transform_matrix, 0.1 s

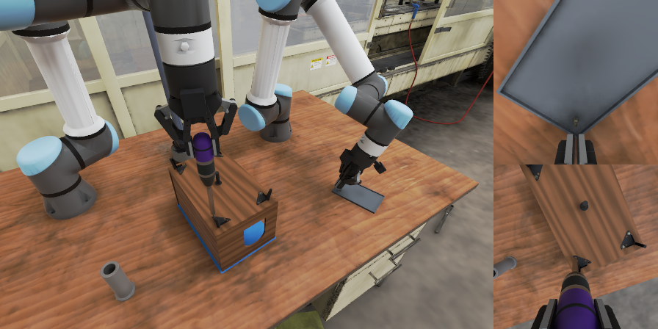R 495 -71 1137, 0 0 -100, 34 94 1, 34. L 484 392 806, -18 -28 -94, 85 -53 0, 2. Camera 861 -183 1394, -67 38 -64, 50 87 -2
right matrix: -0.939 0.345 0.005 0.495 0.345 0.939 0.004 -0.071 -0.003 0.006 -1.000 1.137; gripper: 0.034
left matrix: 0.495 0.850 -0.177 0.484 0.803 -0.526 -0.280 0.392 -0.331 -0.003 -0.943 0.806; gripper: 0.002

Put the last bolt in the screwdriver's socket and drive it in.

right matrix: -0.939 0.345 0.004 0.495 0.345 0.939 0.005 -0.071 -0.002 0.006 -1.000 1.138; gripper: 0.024
left matrix: 0.496 0.851 -0.174 0.484 0.804 -0.526 -0.277 0.392 -0.327 -0.003 -0.945 0.803; gripper: 0.006
